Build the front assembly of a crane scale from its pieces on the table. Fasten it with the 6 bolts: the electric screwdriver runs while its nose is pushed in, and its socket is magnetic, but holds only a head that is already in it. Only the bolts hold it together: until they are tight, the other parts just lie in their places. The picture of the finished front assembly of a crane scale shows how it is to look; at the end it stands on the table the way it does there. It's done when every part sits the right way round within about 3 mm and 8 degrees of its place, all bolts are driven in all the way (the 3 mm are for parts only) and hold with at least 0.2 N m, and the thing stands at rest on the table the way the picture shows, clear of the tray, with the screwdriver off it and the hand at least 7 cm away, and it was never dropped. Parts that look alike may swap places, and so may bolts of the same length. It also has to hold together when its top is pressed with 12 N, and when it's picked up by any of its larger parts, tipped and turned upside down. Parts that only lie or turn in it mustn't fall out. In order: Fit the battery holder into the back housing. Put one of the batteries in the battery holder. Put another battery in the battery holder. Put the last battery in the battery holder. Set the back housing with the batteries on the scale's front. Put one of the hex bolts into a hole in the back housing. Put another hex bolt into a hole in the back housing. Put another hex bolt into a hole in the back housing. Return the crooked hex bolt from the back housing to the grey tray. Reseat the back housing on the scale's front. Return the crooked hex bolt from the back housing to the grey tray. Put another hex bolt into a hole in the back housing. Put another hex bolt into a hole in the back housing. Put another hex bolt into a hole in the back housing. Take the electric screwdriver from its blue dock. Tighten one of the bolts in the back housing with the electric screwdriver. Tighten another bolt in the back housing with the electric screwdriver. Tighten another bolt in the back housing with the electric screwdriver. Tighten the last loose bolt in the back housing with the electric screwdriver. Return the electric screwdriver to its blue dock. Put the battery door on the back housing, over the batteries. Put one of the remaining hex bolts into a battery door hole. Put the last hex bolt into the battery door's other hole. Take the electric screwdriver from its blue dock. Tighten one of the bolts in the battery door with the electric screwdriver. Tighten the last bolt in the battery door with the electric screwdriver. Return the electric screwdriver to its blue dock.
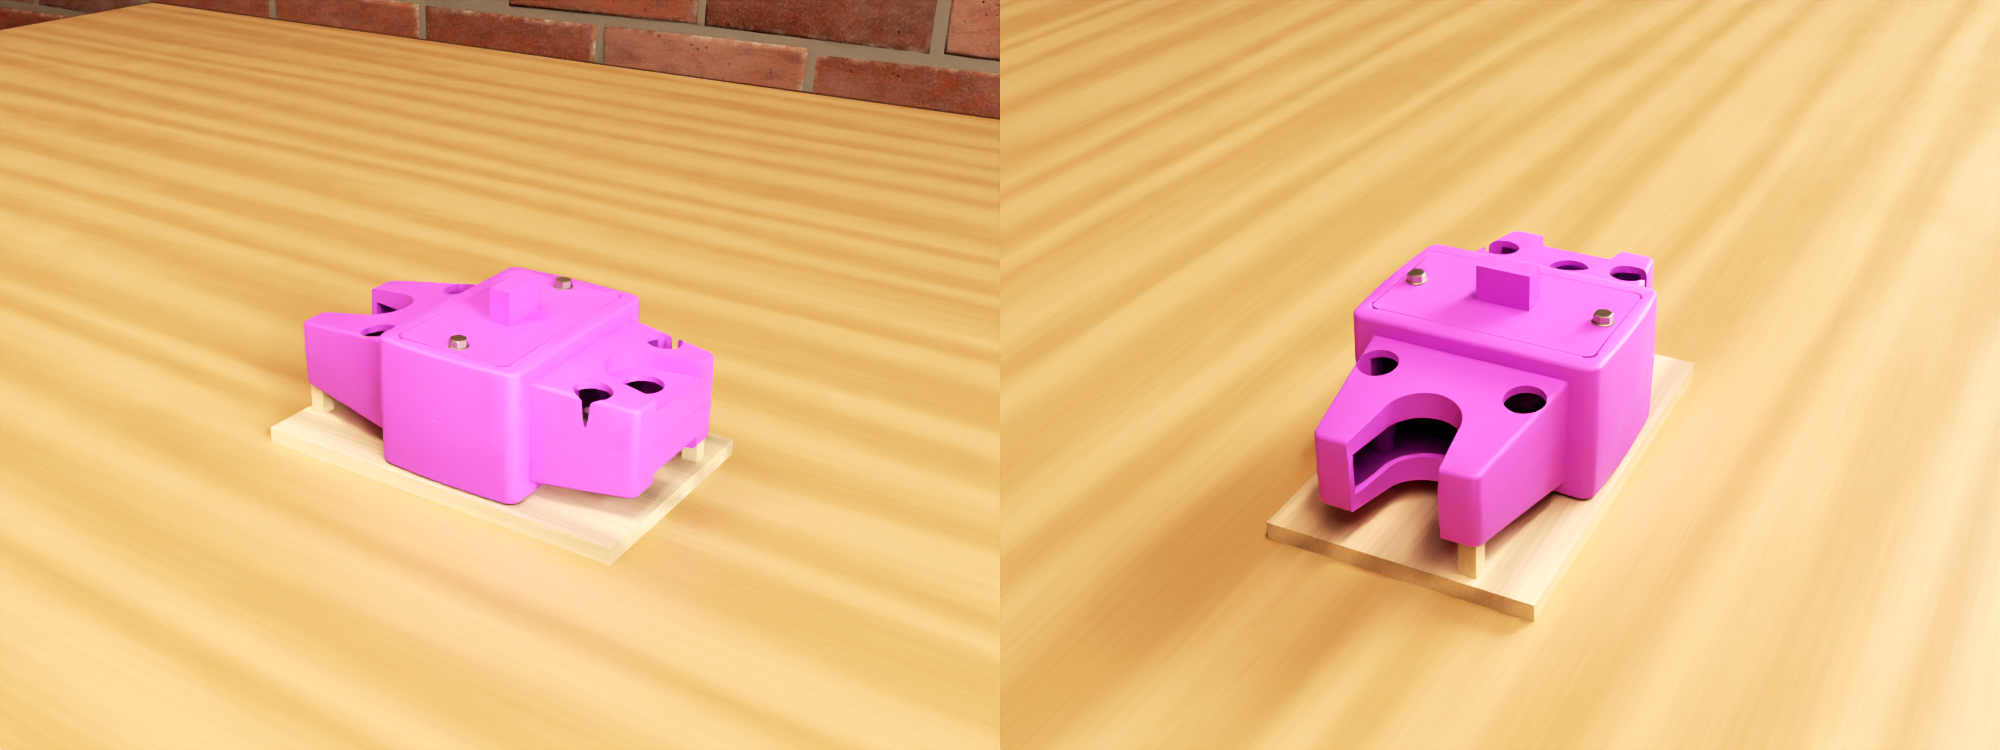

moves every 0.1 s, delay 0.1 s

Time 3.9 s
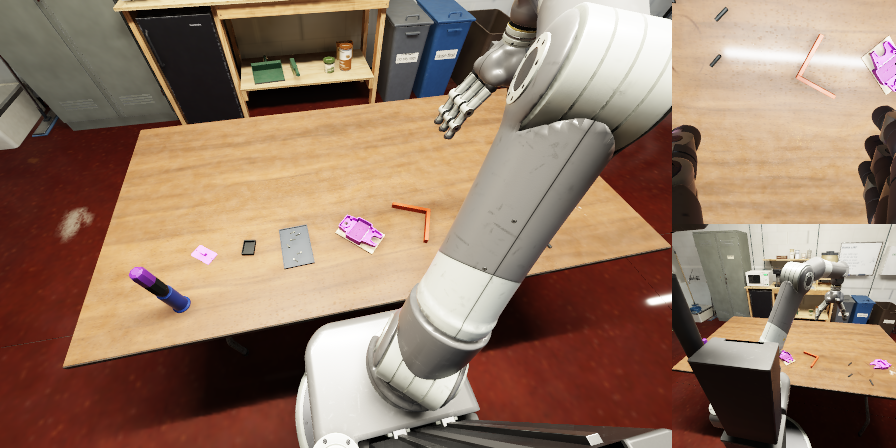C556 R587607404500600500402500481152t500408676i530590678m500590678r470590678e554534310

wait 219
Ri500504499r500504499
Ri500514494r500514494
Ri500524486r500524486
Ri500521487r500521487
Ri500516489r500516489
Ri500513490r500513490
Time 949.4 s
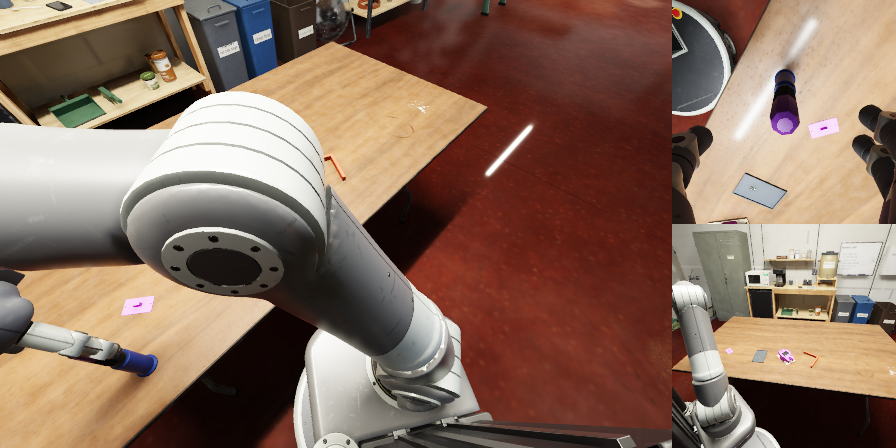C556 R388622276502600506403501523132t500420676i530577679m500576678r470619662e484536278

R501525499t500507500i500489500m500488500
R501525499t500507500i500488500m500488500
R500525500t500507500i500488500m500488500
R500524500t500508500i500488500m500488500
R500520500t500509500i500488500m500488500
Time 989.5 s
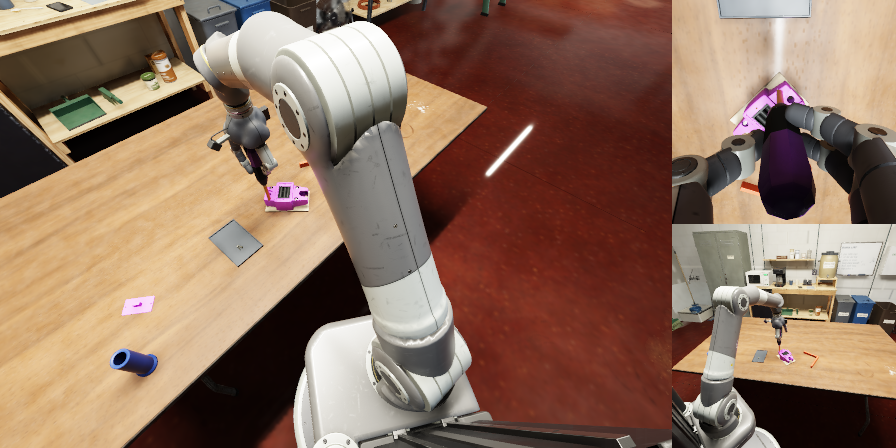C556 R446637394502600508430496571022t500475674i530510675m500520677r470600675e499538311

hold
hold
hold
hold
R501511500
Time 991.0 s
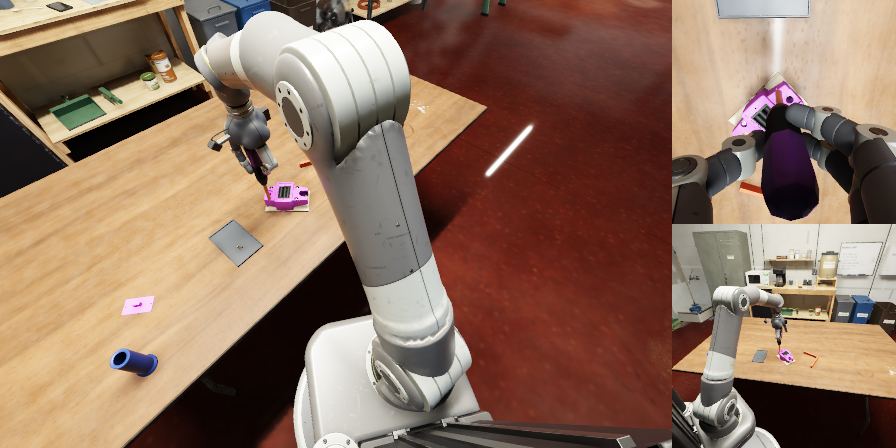C556 R446637394502600509430495571022t500476673i530510674m500521677r470600675e501538312

hold
hold
hold
hold
hold
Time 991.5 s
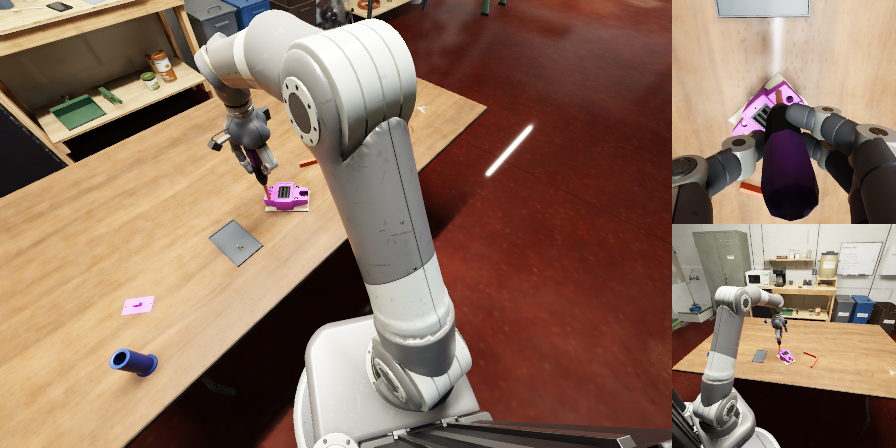C556 R446637394502600509430495571022t500476673i530510674m500521677r470600675e501538312

hold
hold
hold
hold
hold
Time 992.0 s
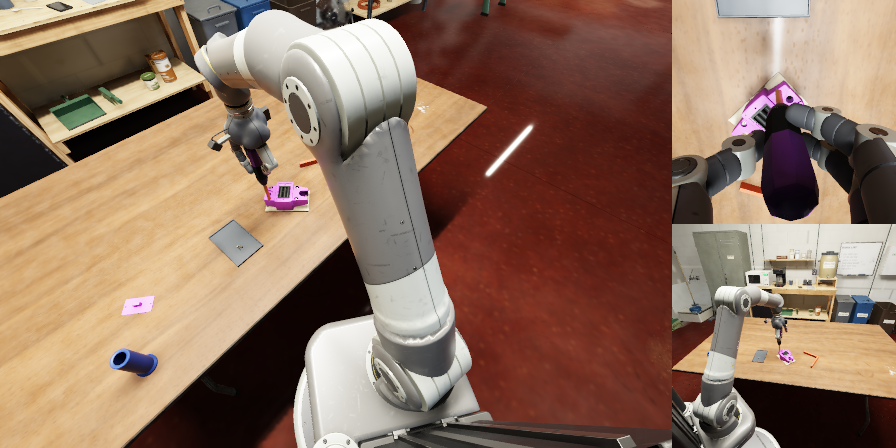C556 R446637394502600509430495571022t500476673i530510674m500521677r470600675e501538312

hold
hold
hold
hold
hold
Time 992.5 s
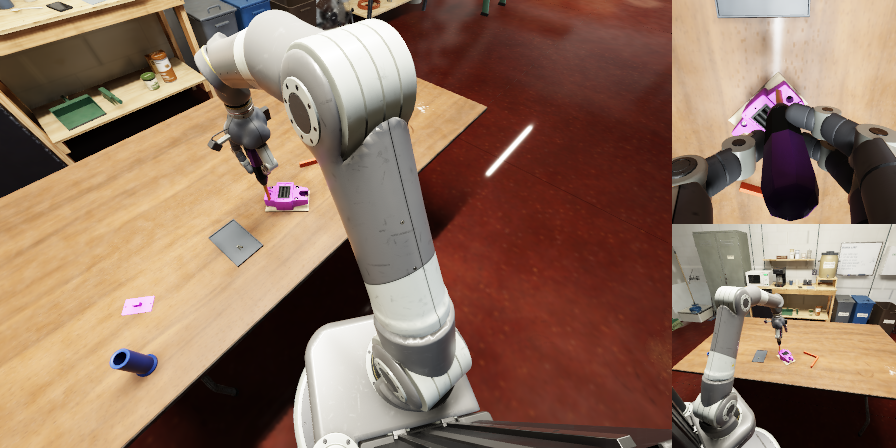C556 R446637394502600509430495571022t500476673i530510674m500521677r470600675e501538312

hold
hold
hold
hold
hold
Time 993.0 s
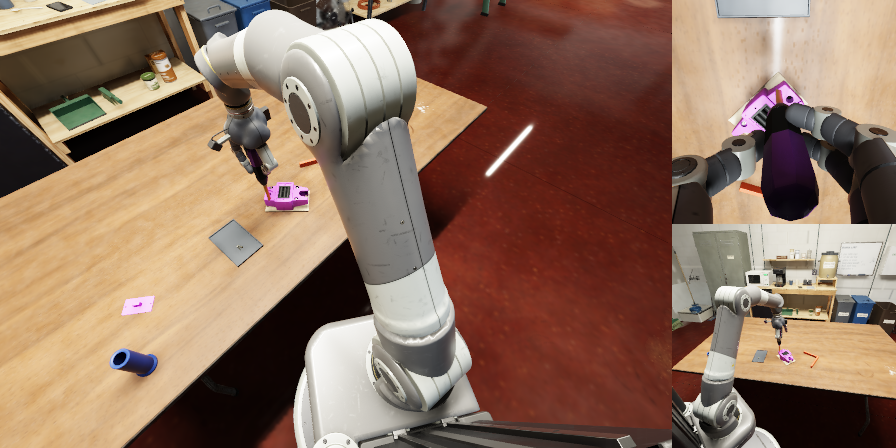C556 R446637394502600509430495571022t500476673i530510674m500521677r470600675e501538312

hold
hold
hold
hold
hold
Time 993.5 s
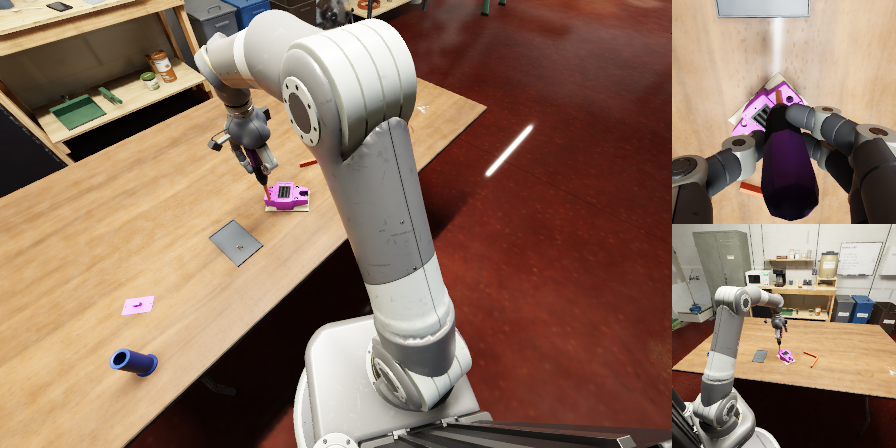C556 R446637394502600509430495571022t500476673i530510674m500521677r470600675e501538312

R501512500
R501515500
R501517500
R501517500499500499500
R501517500499498499500
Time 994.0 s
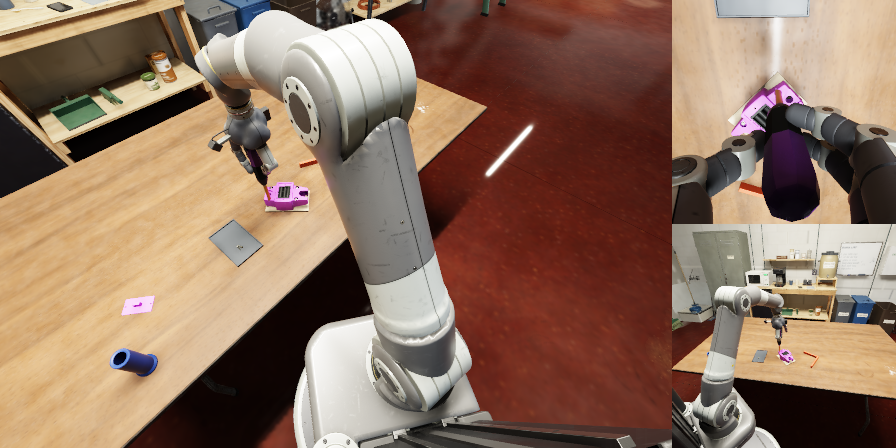C556 R446637395501600509430494571021t500476673i530510674m500521677r470600675e501538312

R501517500500493499500t500520493
R501517500500490498500
R501517500499494498500
hold
hold
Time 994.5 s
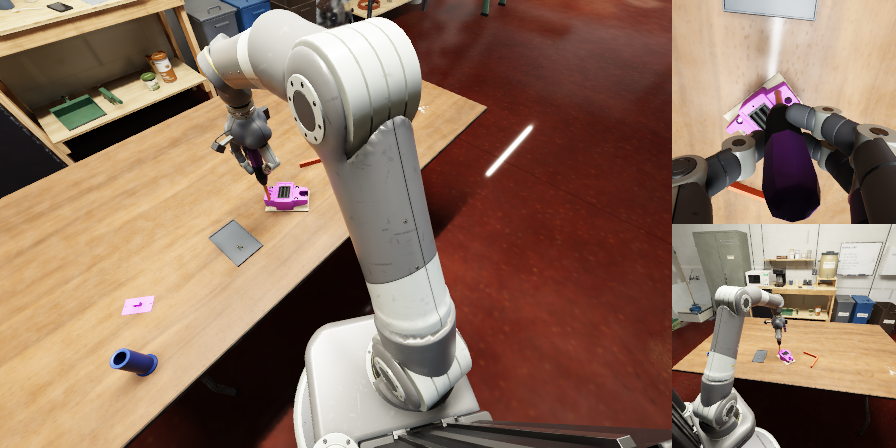C556 R446637395500600509423494564021t500476673i530510674m500521677r470600675e502537313

hold
hold
hold
hold
hold
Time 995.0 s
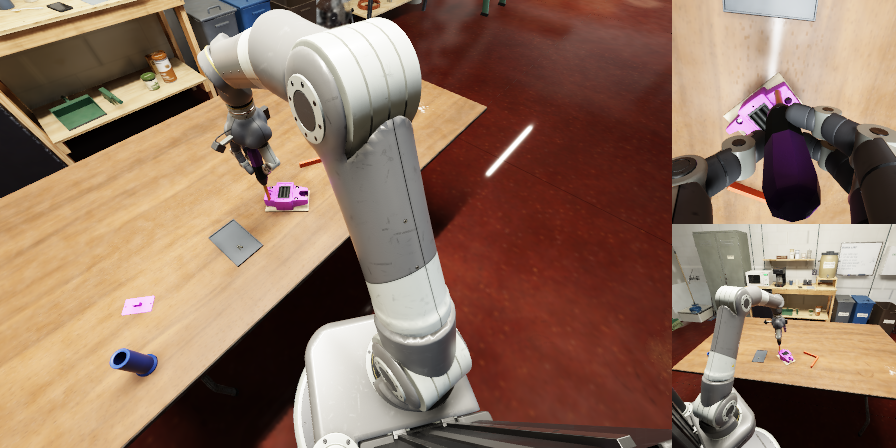C556 R446637395500600509423494564021t500476673i530510674m500521677r470600675e502537313

R501495499501500499500
R503440495504499499500
R504407492505499500500t500521492
R503467495501500500500
R501547505495501498500
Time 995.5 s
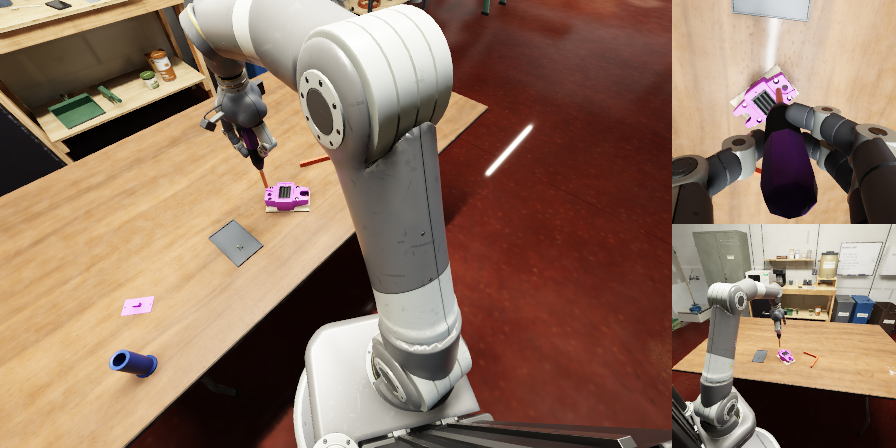C555 R447612393499599514423490563022t500475674i530510675m500521678r470600675e506533306

R501554512495500498500
R505515508
R506496504
R503500505
hold
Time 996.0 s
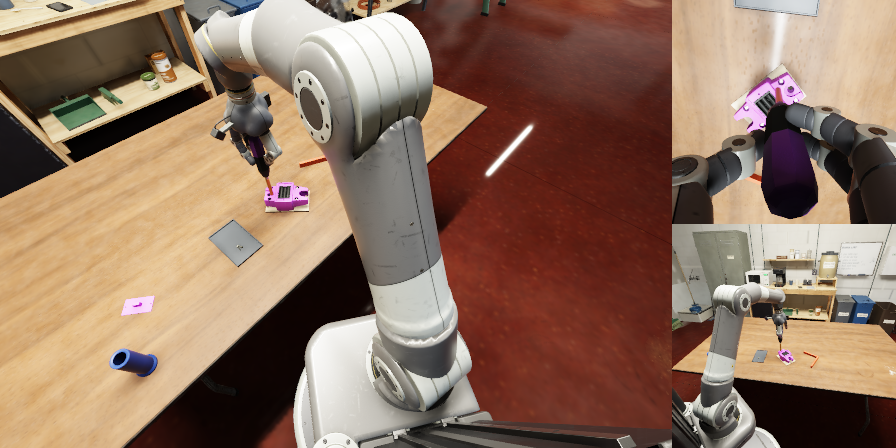C556 R449629396501600509423495563022t500475674i530510675m500521678r470599675e504536311

R501498501
hold
hold
hold
hold
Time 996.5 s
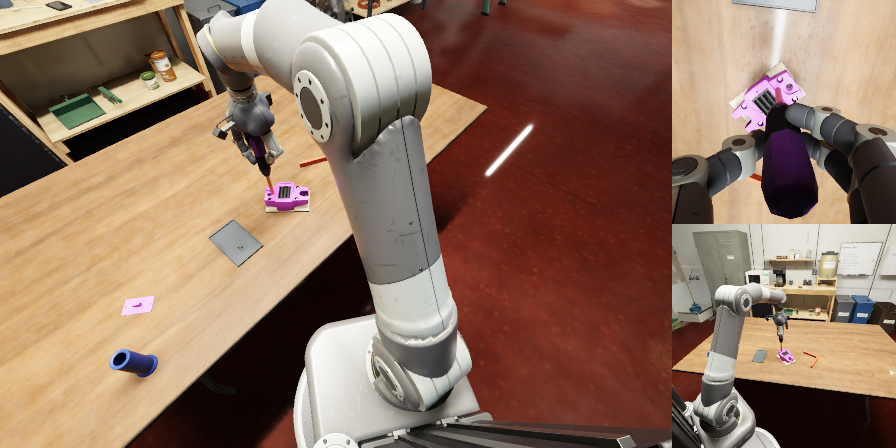C556 R449630397501600509423495563022t500475674i530510675m500521678r470599675e504536311

hold
hold
hold
hold
hold
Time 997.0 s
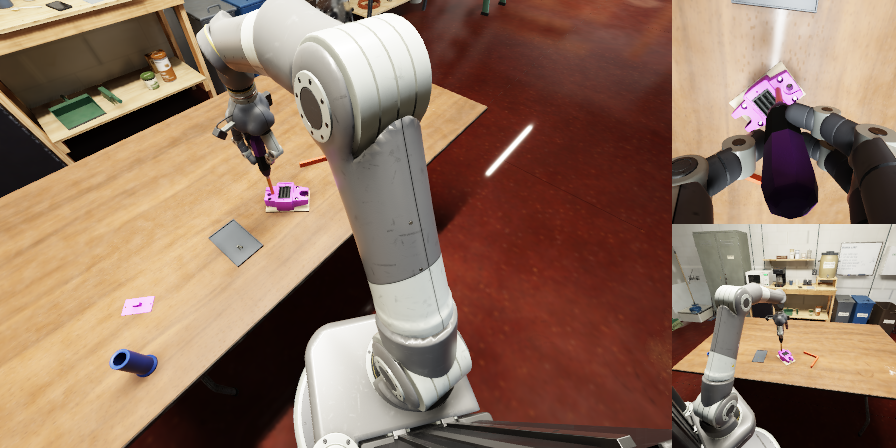C556 R449629397501600509423495563022t500475674i530510675m500521678r470599675e504536311

hold
hold
hold
hold
hold
hold
hold
hold
hold
hold
hold
hold
hold
hold
hold
hold
hold
hold
hold
hold
Rt500522491
hold
hold
hold
hold
hold
hold
hold
hold
hold
hold
hold
hold
hold
hold
hold
hold
hold
hold
hold
hold
hold
hold
hold
hold
hold
hold
hold
hold
hold
hold
hold
hold
hold
hold
hold
hold
hold
hold
hold
hold
hold
hold
hold
hold
Rm500477491
hold
hold
hold
hold
hold
Ri500489495
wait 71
Rt500522490
hold
hold
Ri500490496
Rt500522491
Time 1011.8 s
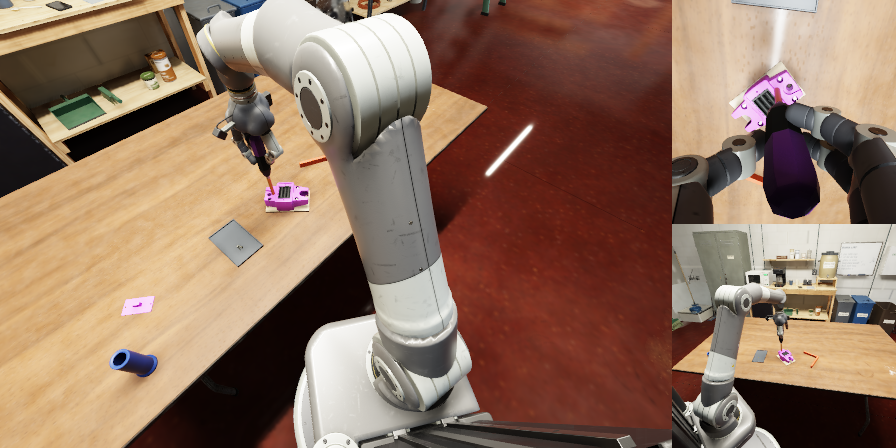C556 R449630397501600509423495563022t500476673i530510675m500521678r470599675e504536311

Ri500489495
hold
hold
hold
hold
hold
hold
hold
hold
hold
hold
hold
hold
hold
hold
hold
hold
hold
hold
hold
hold
hold
hold
hold
hold
Rt500521491
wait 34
Ri500488494
hold
hold
hold
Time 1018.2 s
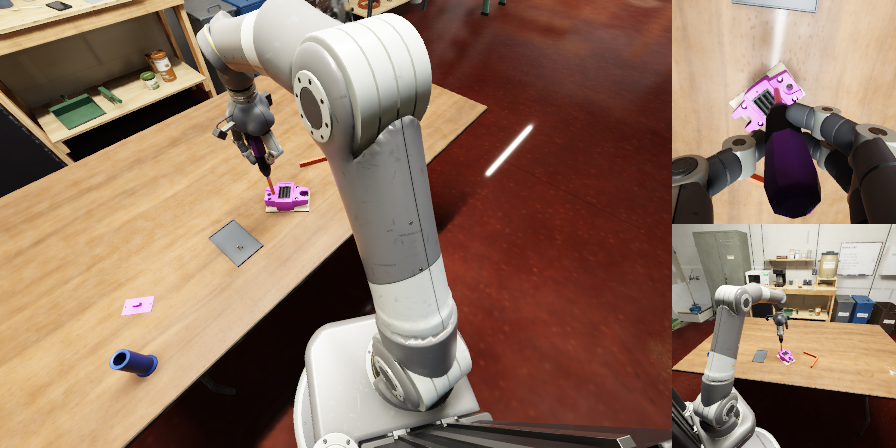C556 R449630397501600509423495563022t500476673i530510675m500521678r470599675e504536311

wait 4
R501499500500500501500
R504499504500500504500
R507500510500501509500
R511501514500500513500
R513502516500500516500
R513503515501500515500
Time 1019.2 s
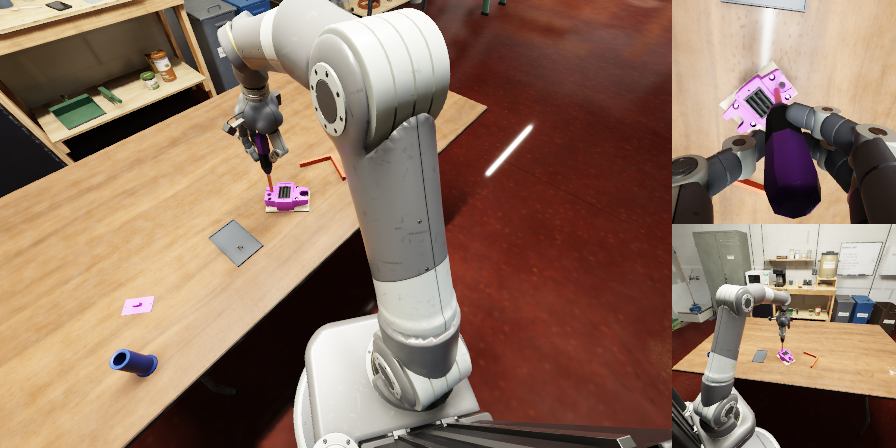C556 R452630401486599509424484563022t500476673i530510675m500521678r470599675e511535312

R511503512501500512500
R507505506500500507500
R504506502500500504500
R501504501
hold
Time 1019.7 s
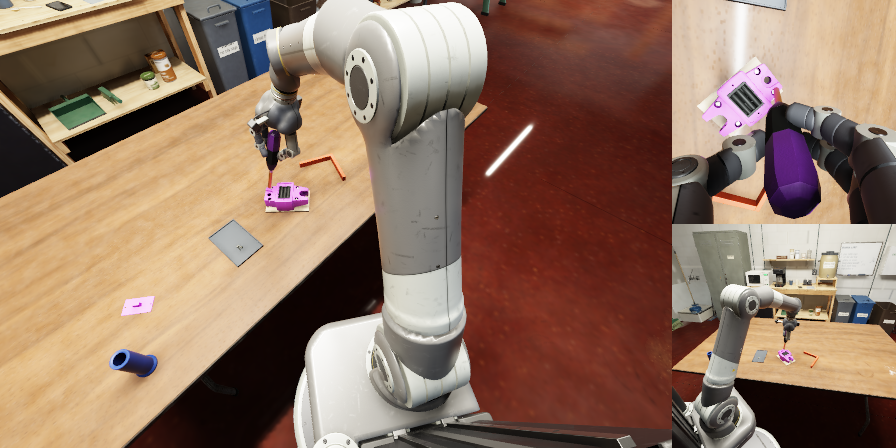C556 R455634406471595509428472563022t500476673i530510675m500521678r470599675e516535314

hold
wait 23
R501499499
R502499499
hold
hold
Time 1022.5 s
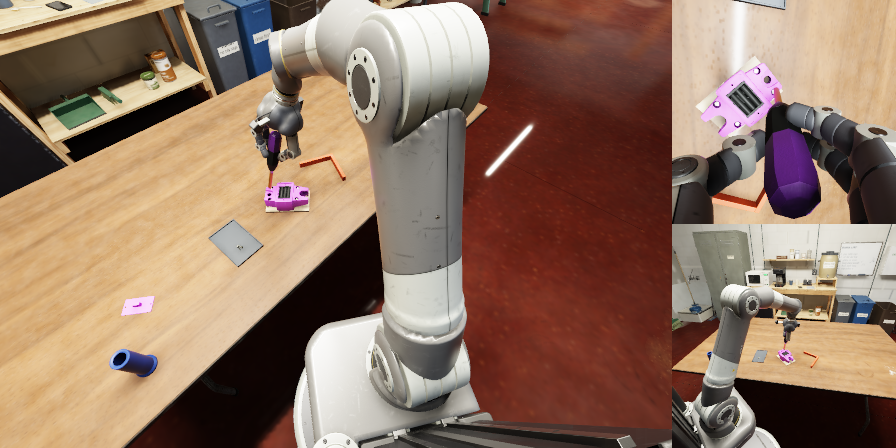C556 R456634406471595509428472563022t500476673i530510675m500521678r470599675e516535314

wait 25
R501499499500500499500
R501500499m500476490
R500501499
R501502499
R503500499
